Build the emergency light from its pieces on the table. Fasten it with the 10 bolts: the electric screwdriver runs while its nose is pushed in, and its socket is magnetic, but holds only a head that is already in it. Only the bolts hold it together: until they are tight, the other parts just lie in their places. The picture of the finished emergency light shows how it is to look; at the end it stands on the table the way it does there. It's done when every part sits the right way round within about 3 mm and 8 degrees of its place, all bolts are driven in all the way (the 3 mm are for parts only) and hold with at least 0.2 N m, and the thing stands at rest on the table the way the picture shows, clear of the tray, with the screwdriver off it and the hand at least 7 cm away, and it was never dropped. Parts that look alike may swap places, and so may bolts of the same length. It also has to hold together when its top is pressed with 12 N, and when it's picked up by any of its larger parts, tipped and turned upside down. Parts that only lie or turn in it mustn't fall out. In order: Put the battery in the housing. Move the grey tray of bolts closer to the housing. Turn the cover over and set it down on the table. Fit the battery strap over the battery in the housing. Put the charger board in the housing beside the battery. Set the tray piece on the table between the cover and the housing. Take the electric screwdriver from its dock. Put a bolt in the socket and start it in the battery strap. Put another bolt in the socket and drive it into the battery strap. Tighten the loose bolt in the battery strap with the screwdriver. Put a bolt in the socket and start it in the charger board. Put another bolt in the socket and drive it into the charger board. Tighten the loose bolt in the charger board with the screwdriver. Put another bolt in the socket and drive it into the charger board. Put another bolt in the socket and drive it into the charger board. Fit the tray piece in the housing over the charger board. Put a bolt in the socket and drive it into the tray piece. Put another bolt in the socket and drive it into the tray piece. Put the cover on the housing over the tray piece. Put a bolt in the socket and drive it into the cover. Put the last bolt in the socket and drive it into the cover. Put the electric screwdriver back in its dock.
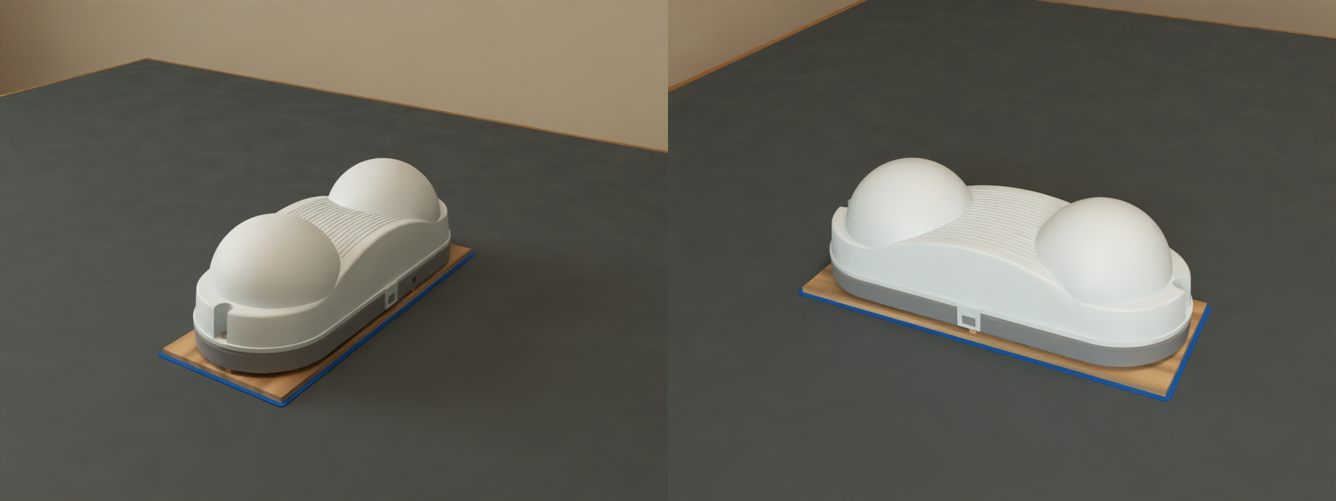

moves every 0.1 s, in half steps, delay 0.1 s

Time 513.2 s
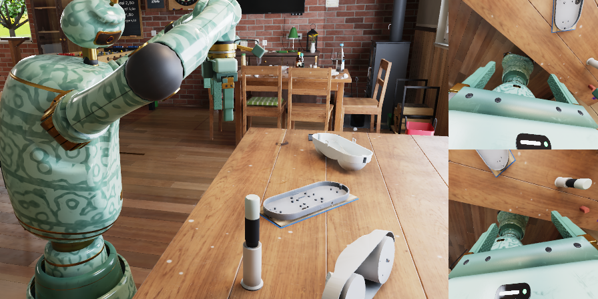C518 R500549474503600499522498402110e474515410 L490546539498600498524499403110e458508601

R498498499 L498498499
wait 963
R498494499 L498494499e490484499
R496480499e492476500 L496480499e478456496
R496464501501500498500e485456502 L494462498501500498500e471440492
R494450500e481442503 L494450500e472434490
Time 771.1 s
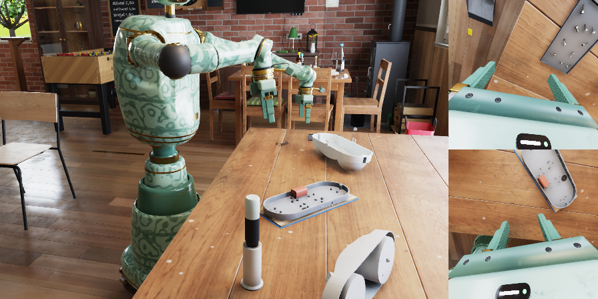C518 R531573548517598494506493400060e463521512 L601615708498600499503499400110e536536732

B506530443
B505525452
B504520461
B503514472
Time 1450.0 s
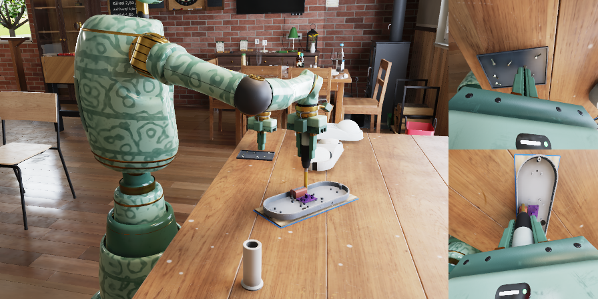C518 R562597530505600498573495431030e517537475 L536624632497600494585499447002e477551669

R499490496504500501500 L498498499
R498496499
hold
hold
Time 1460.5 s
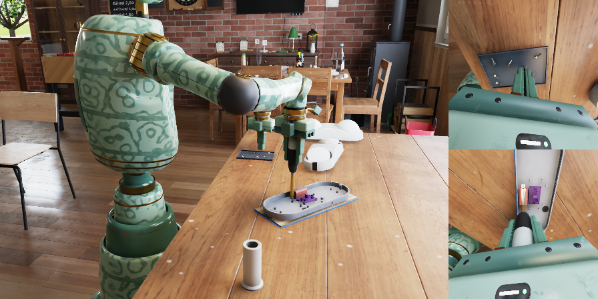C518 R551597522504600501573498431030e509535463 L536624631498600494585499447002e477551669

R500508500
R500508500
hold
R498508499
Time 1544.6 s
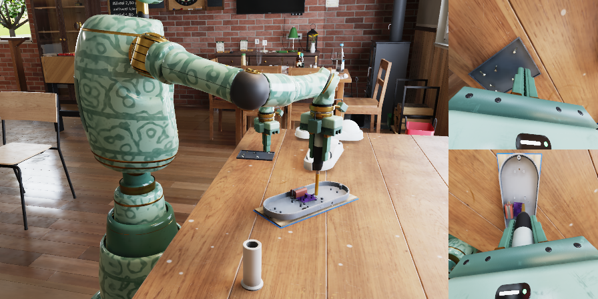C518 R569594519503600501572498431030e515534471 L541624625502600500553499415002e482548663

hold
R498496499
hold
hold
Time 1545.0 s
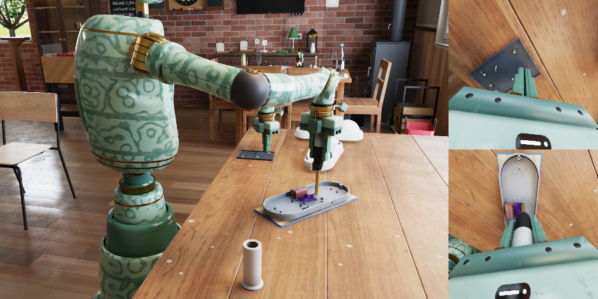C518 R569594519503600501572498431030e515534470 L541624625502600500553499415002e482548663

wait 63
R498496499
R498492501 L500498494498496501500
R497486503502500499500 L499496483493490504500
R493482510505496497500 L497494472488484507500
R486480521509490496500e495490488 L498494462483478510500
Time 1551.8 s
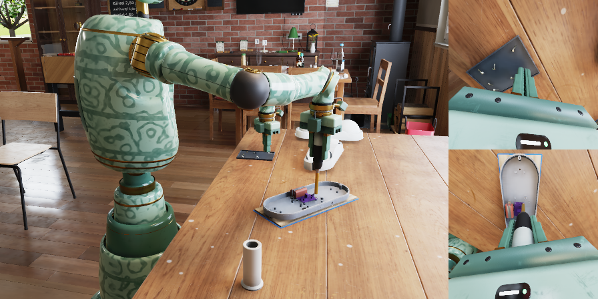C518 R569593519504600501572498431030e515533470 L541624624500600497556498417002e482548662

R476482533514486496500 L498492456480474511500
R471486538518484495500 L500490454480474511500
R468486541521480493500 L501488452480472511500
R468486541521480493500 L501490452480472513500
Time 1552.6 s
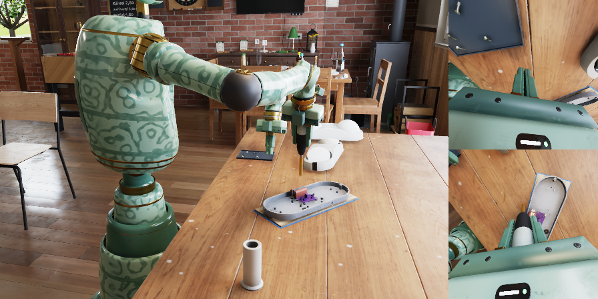C518 R558587534509596527587506451030e510533463 L541620605490594467584490447002e485551655

R467484543521480493500 L502486455480472511500
R467484545521480493500 L502486455480472511500
R465484544521480493500 L502488455478472511500
R466484540521480493500 L502490455478472512500
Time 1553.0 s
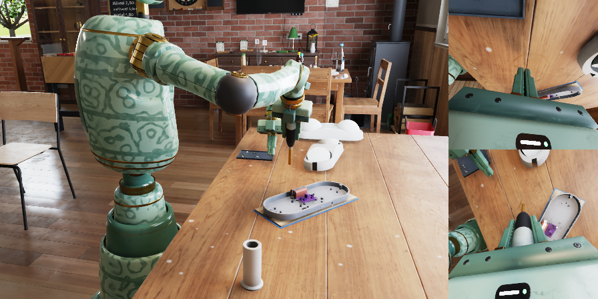C518 R550584545508589544594507468030e507535461 L542618594491586450595492469002e484553652

R468486539521482493500 L504490455480472513500
R471488538518484495500 L504490455480474511500
R478496533514488496500 L503494461483478508500
R486502527509492496500 L502500471486482506500
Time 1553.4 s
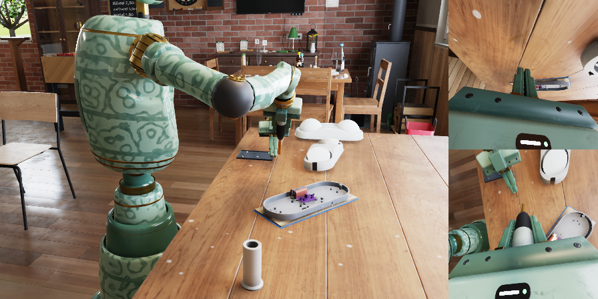C518 R544582553506583556598506480030e506536460 L543616585494578437599497487002e483556650

R493506517 L501504482490488506500
R498506508 L499506489495494503500
L499502496
R498500501
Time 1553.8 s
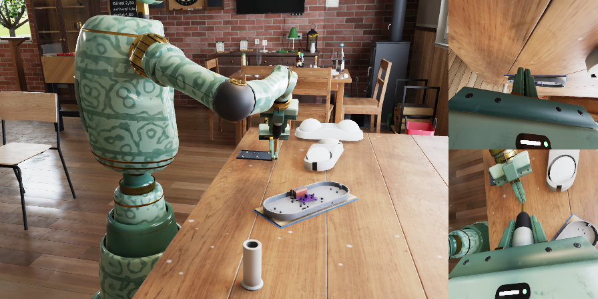C518 R543583557505580559599505484030e506538461 L543617581497573432600501497002e482558649

hold
hold
hold
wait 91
R499506504
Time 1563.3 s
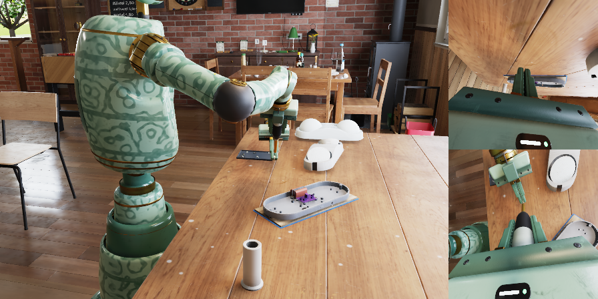C518 R543584557505580559598506484030e506538462 L543617581497573432600501497002e482558649

R497512510
R496516513
R499516512
R499512510
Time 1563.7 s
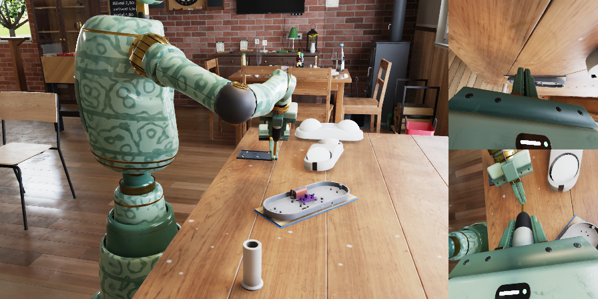C518 R542587559505580559598506484030e507540463 L543617581497573432600501497002e482558649

R500508506
R500506506
R498504506
R497502503
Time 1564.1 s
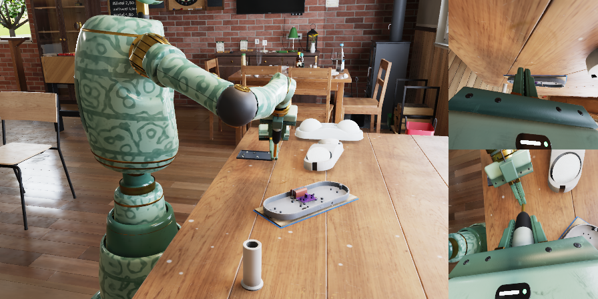C518 R543589561505580559599505484030e508542464 L543617581497573432600501497002e482558649

R496500499
hold
R500500500
hold
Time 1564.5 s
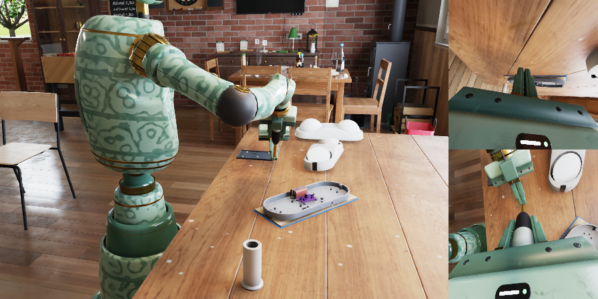C518 R543589561506580560598505484030e508542465 L543617581497573432600501497002e482558648

hold
R499498502
R499498504 L498496499
hold
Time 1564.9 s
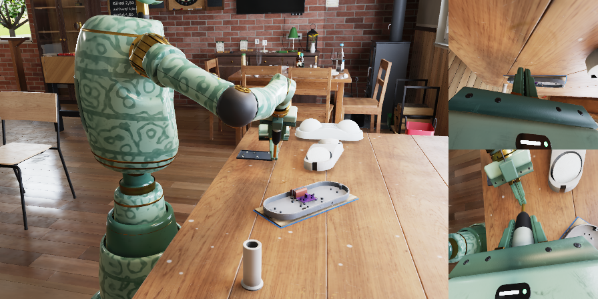C518 R543589561505580559599506484030e508542465 L543617581497573432600501497002e482558648

R498500501
hold
hold
R498500501
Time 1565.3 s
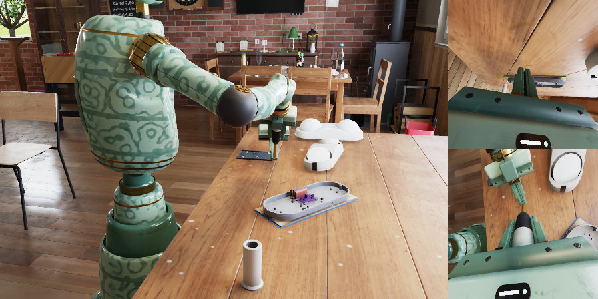C518 R542589561505580559598505484030e508542465 L543617581497573432600501497002e482558649

hold
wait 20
R499500502501506504500
R499500502501516513500
R499502502501524519500
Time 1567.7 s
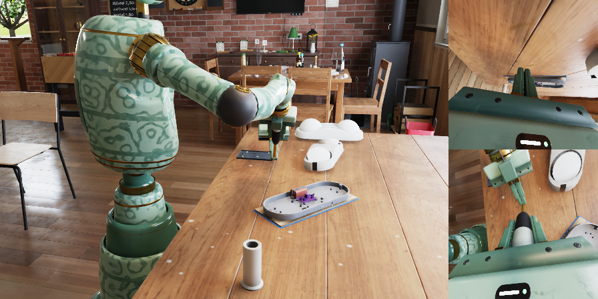C518 R543590561505580559598508480030e508542465 L543617581497573432600501497002e482558649

R499502502500530521500
R499500502502532521500
R498500501502532521500
R498500501502532523500
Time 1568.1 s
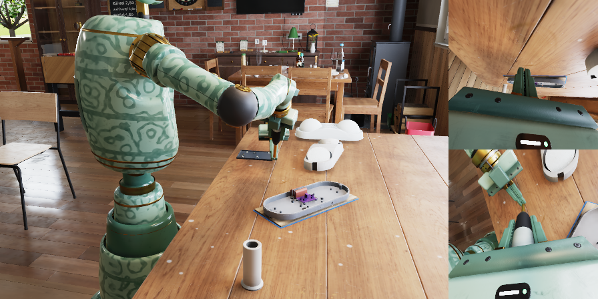C518 R543590561506581559589523460030e508542465 L543617581497573432600501497001e482558649

R499498502500534523500
R499498502500534523500
R499500502502532523500
R499500502502532521500
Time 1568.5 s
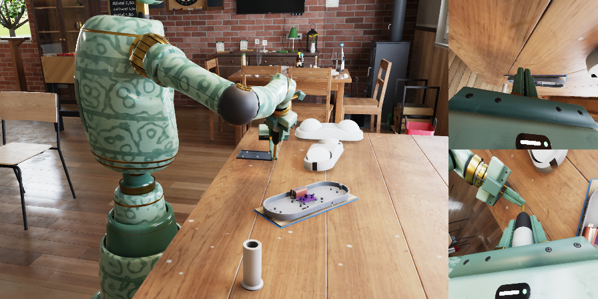C518 R543590561506582557571537440030e509541465 L543617581497573432600501497002e482558649

R498498501502532521500
R498498501502532523500
R499498502502532523500
R499498502502532521500
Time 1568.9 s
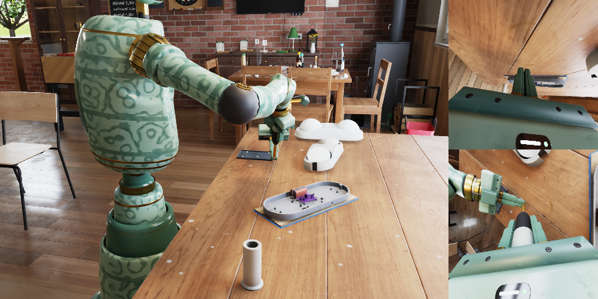C518 R542590561506582557547548426030e509541465 L543617581497573432600501497002e482558649

R498500499502532521500
R498498499502520515500
R498498499499504502500
R499498502499494496500
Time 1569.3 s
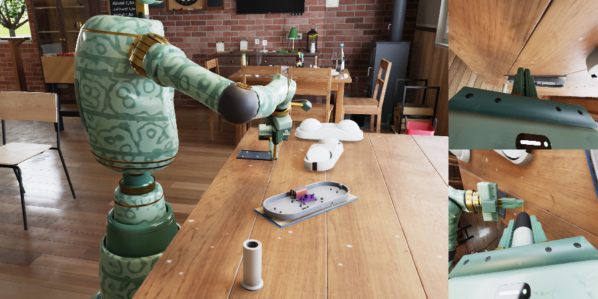C518 R542590561506582556527553420030e509541465 L543617581497573432600501497001e482558649

hold
hold
hold
hold
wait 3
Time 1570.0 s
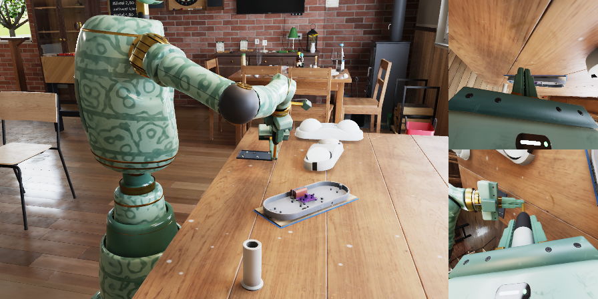C518 R542590561506582556530552420030e509541465 L543617581497573432600501497001e482558649

R498498499
hold
hold
hold
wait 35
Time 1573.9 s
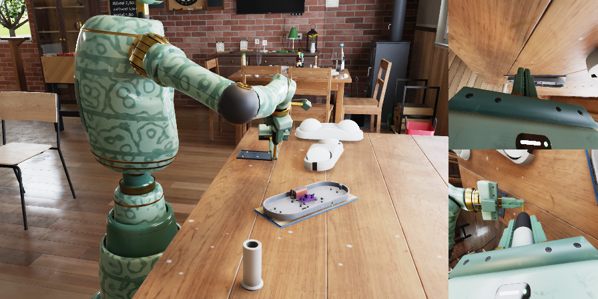C518 R542590561506582556530552420030e509541465 L543617581497573431600501497001e482558649

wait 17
R500498500
hold
hold
L500500500500500500514
L500500500500500500509
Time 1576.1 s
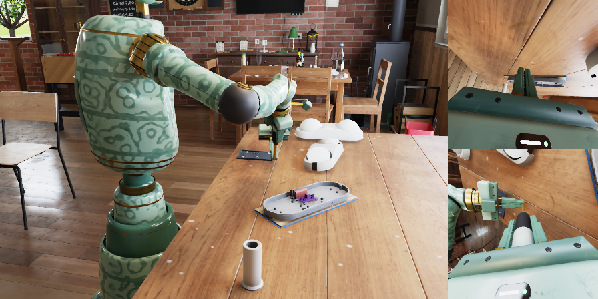C518 R543590561506582556530552420030e509541465 L543617581497573432600501497001e482558649

hold
L498498499
hold
hold
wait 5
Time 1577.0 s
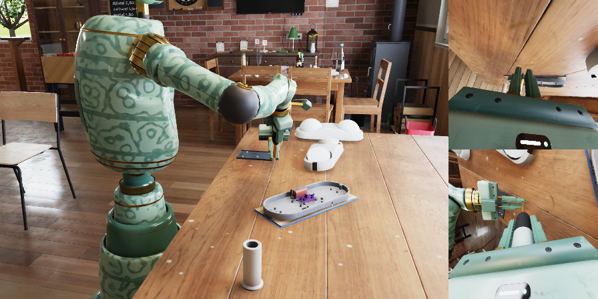C518 R543590561506582556530552420030e509541465 L543617581497573432600501497010e482558648

R499494498
R498488493
R497480489
R499476483
R501476473494496498500 L499494504
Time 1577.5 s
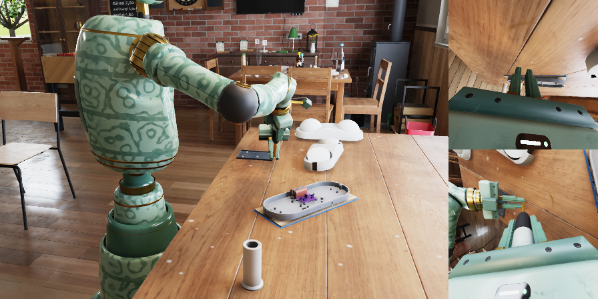C518 R542588560506582556530552420030e508540464 L543617581497573432600501497010e482558649

R505480466488490497500 L499488510
R510484455483486495500 L497486520503504497500
R515486446478482496500 L493486531508510494500
R519488441474478495500 L490492543512518493500
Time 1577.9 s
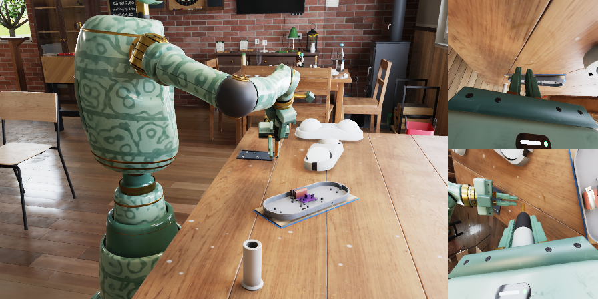C518 R544584553505586550536545419030e507536462 L543615583497573432600500496010e482557651

R519490439472478494500 L487498548515526490500e503478519
R520490437472478494500 L486504550518528488500
R519490439472478494500 L484504550518528488500
R521490439472478494500 L484506551518528488500
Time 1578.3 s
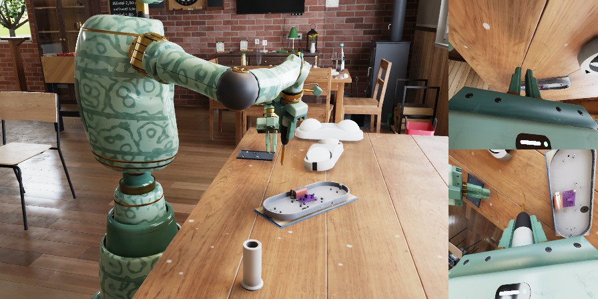C518 R548582540501594533551528419030e508531462 L541615593493581441598494479010e482554656

R521490439472478494500 L485504552518528488500
R519500441472478494500 L487504553518528488500
R516512442473480492500 L488504551520528489520
R513532452477482494500 L488506551520528489500
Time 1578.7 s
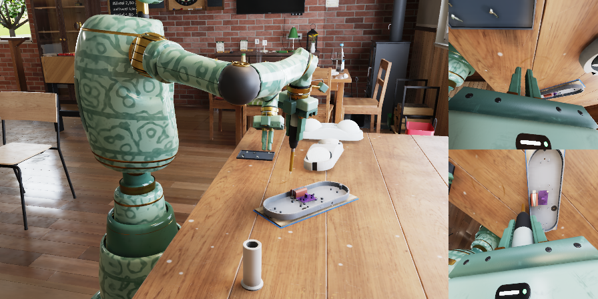C518 R552581527501599514565510424030e509529462 L538616604490588454590489458010e481551661

R511546461483486495500 L490506549518528488500
R506540479490492497500 L490506551518528488500
R502524492 L488506551518528488500
R501510498 L487506553520528489500
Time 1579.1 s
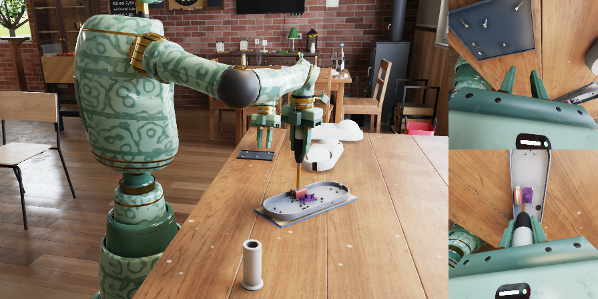C518 R555589518504600501572498431030e509531462 L536617615490595469578489439030e480549666

L488504551518528488500
L490502551518528488500
R498498501 L490502551518528488500
L488502549518528488500
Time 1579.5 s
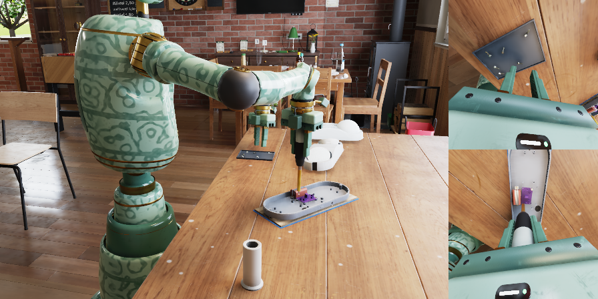C518 R555591518504600501572498431030e509532462 L534618626494599484563492423030e477548671

L488504549518526488500
L491502539515522490500
L493500525510514494500
L496498513505508497500
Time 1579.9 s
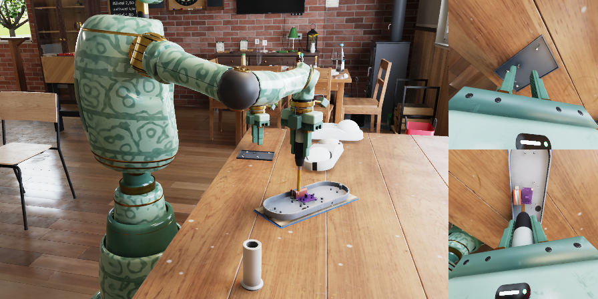C518 R555591518504600501572498431030e509532462 L532619636501600497546497411030e474547677

hold
hold
hold
hold
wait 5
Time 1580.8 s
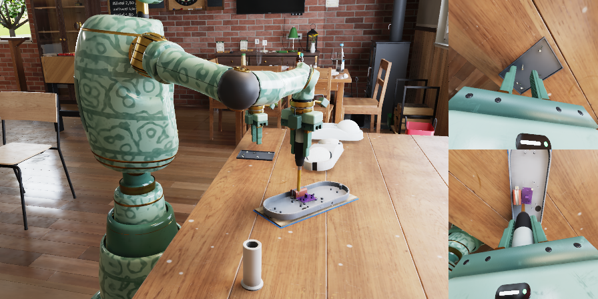C518 R555591518504600501572498431030e509532462 L532619637502600499543499410030e473547678

hold
hold
hold
hold
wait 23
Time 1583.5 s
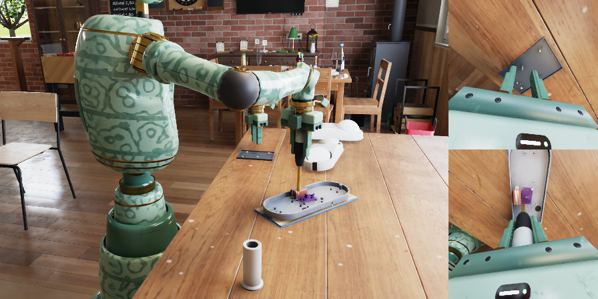C518 R555591518504600501572498431030e509532462 L532619637502600499543499410030e473547678

hold
hold
hold
hold
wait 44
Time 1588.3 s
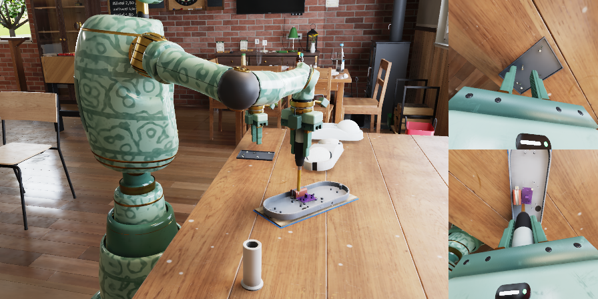C518 R555591518504600501572498431030e509532462 L532619637502600499543499410030e473547678

hold
hold
hold
hold
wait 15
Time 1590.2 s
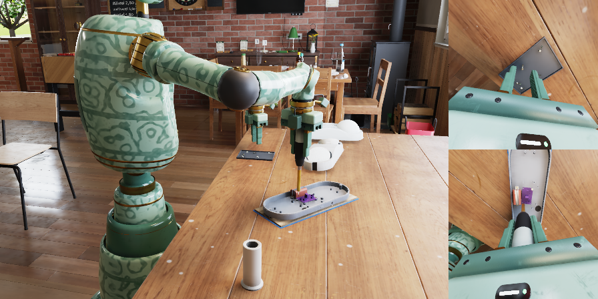C518 R555591518504600501572498431030e509532462 L532619637502600499543499410030e473547678

hold
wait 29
R500500500
R501504498
R501508496
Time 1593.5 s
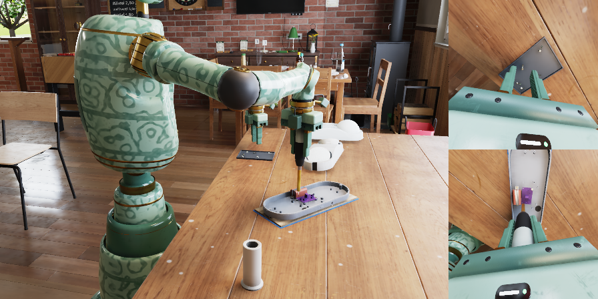C518 R555591518504600501572498431030e509532462 L532619637502600499543499410030e473547678

R501510496
R501508496
R501502496
R501498496
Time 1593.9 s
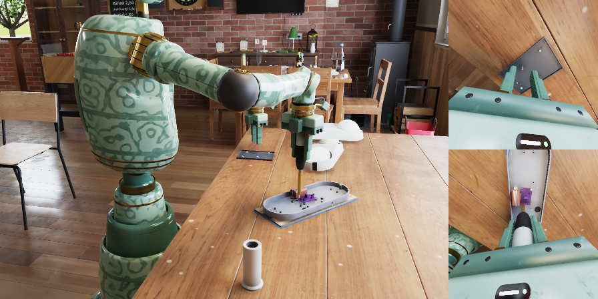C518 R556594517504600501572498431030e509533462 L532619637502600499543499410030e473547678

R501496496
R501496496
R501496496
R501498498
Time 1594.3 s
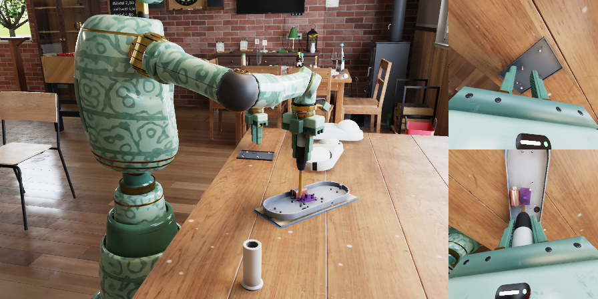C518 R556593517504600501572498431030e508533462 L532619637502600499543499410030e473547678

hold
hold
hold
R498494501
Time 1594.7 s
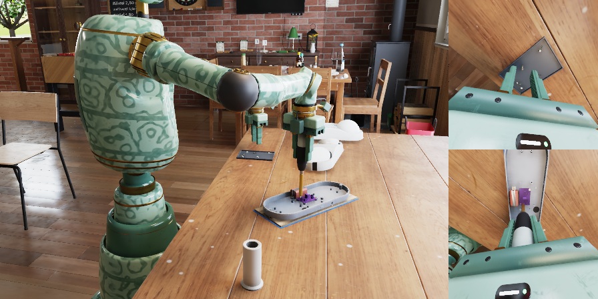C518 R556594516504600501572498431030e508533462 L532619637502600499543499410030e473547678

R495490505
R492486508
R490484507
R493486504
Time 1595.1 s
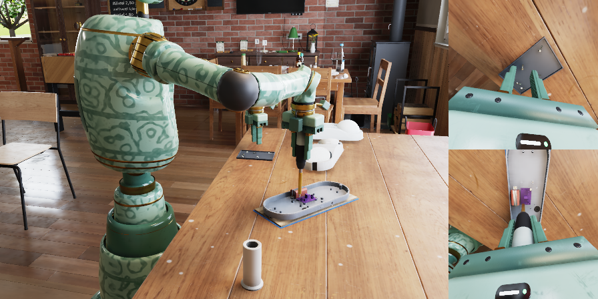C518 R555592518504600501572498431030e508532462 L532619637502600499543499410030e473547678

hold
R498496501
hold
hold
hold
